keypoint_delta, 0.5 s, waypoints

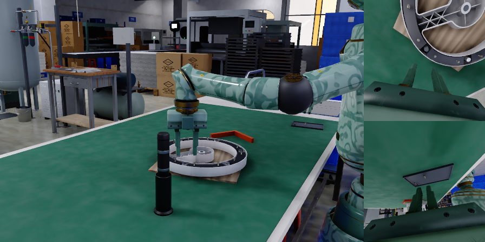R 651 351 1604, -38 71 -60, 86 3 -51, 12. L 18 320 889, 1 100 -1, 100 -1 6, 38. Base. Camera 417, 0 25 97, 100 -1 0

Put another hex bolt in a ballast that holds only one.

R507522506507502497499500501 L499500500 B500500500
